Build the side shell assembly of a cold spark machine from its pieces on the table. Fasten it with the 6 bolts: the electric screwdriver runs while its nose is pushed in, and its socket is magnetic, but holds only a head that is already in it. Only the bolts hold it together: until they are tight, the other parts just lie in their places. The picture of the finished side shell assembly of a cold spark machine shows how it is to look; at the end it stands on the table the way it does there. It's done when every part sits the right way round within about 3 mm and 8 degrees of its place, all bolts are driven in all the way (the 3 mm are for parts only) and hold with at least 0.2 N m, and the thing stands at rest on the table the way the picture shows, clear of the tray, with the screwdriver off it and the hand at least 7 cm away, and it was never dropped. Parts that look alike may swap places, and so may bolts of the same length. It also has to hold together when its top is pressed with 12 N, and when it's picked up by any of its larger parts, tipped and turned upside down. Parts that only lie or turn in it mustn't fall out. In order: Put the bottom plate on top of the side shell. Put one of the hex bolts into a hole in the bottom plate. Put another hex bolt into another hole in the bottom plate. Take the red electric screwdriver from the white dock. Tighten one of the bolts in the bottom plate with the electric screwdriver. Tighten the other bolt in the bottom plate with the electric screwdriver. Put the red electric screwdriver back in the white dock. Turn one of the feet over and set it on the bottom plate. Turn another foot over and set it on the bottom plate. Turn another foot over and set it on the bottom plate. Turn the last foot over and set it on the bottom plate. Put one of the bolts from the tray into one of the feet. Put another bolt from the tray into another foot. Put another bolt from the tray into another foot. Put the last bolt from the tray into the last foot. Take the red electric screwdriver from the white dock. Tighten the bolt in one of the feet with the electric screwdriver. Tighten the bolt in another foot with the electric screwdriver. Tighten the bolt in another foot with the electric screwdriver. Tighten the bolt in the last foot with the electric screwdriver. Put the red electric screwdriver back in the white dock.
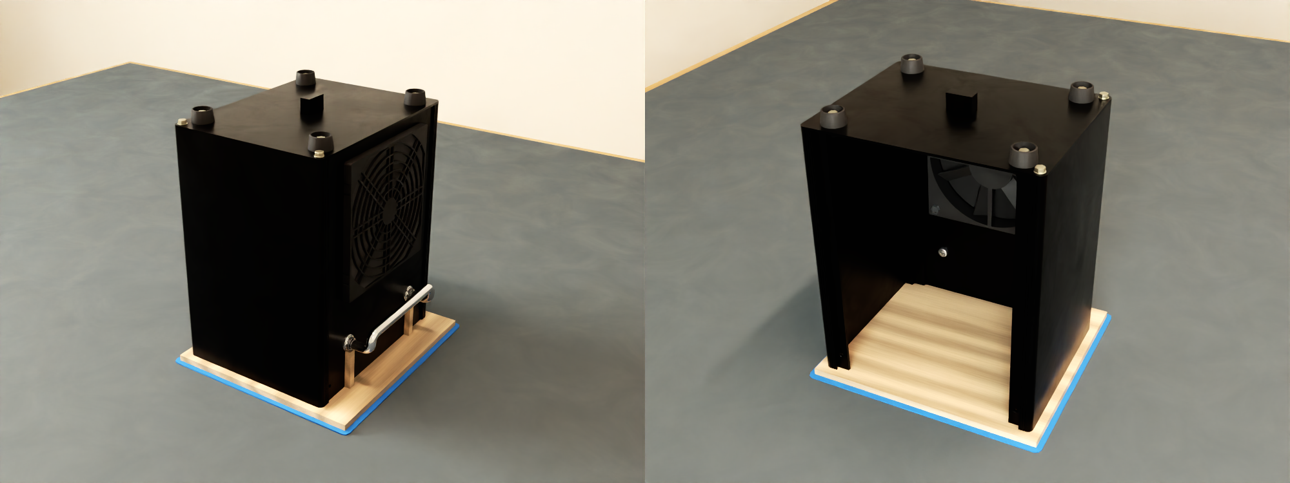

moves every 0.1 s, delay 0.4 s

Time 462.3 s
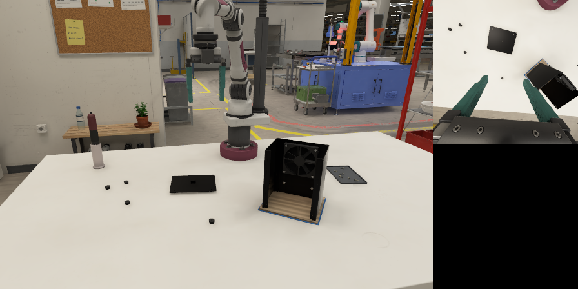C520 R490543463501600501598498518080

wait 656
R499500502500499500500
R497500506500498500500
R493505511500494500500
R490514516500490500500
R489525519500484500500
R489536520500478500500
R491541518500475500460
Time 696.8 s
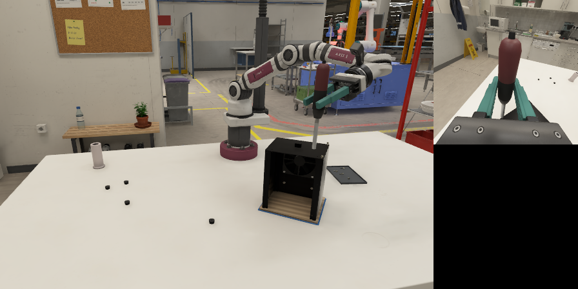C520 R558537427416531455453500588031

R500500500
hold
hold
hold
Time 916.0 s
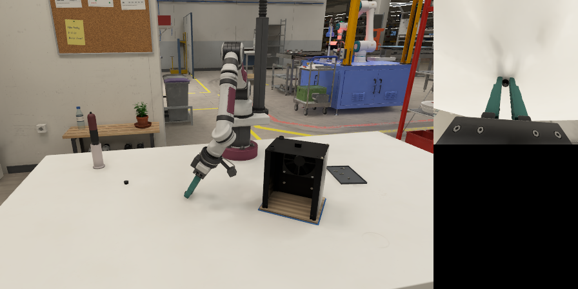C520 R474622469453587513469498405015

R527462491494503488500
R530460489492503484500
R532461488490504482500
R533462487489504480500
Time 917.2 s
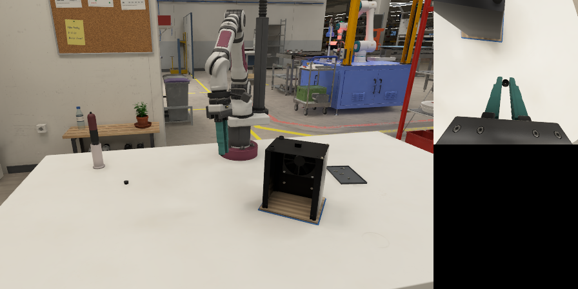C520 R509577456515596478450489414015

R553486478486504475500
R553492478487505477500
R550497479487505479500
R548502481488504481500
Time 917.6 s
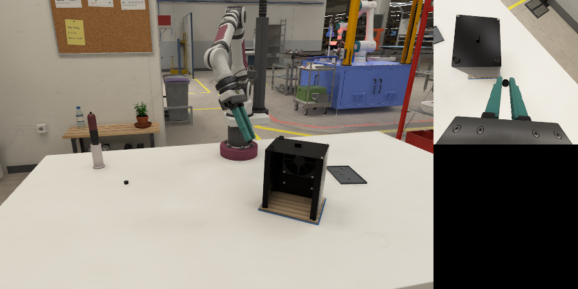C520 R530566448545579458441491420015

R548506482490504483500
R542508485492503486500
R533509488494502490500
R521510492496502494500
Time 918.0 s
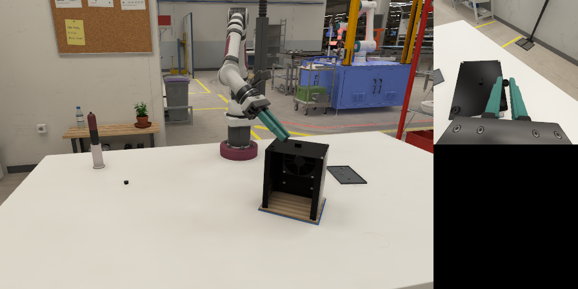C520 R552564439562553443434496425015

R509510497498501497500
R502508500
hold
hold
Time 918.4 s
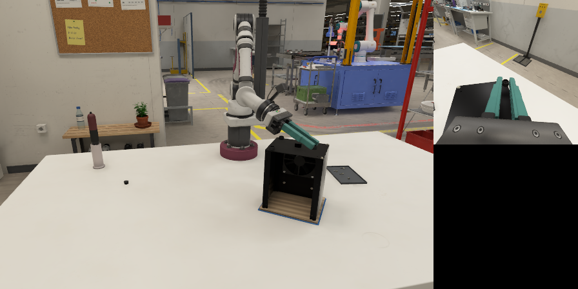C520 R567567433567538436431500428015

hold
hold
hold
hold
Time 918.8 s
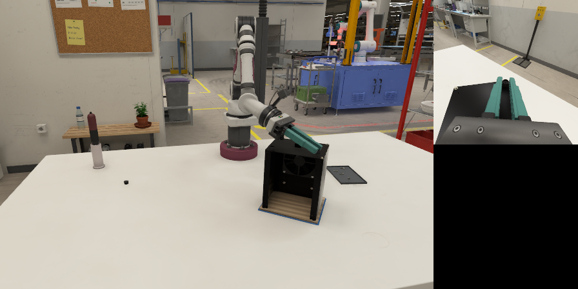C520 R567569433567537436431500428015

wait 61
R501500500
R501501500
R501502500
R501503500500500501500
R500504500
R500504500
R500504500
R500503500
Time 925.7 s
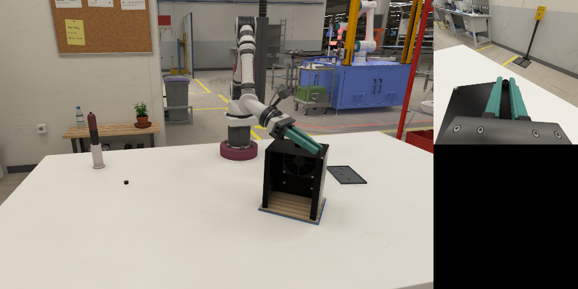C520 R568570433567537436431500428015

hold
hold
hold
hold
